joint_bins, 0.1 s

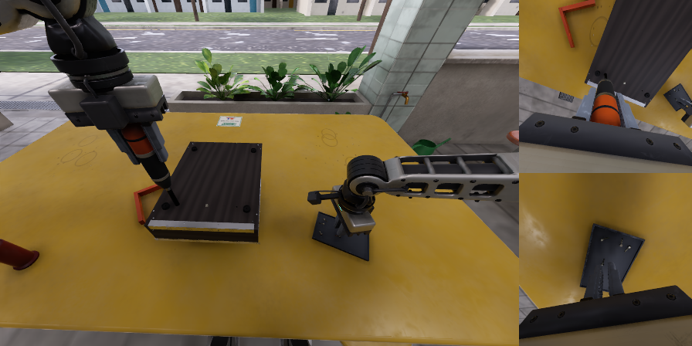R joints 86 54 -109 122 -107 78 -23, 348 -220 44, 1 -10 -99, 100 9 0, 11. L joints 115 53 -91 117 -68 100 -105, 360 196 290, 0 0 -100, 16 -99 0, 34. Torso joints 369. Base. Head 0 45. Camera 121 0 485, 71 0 -71, 0 -100 0

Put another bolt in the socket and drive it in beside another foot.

127 129 130 128 129 129 141 25 128 128 128 128 128 128 128 55 128 128 128 128 128 128
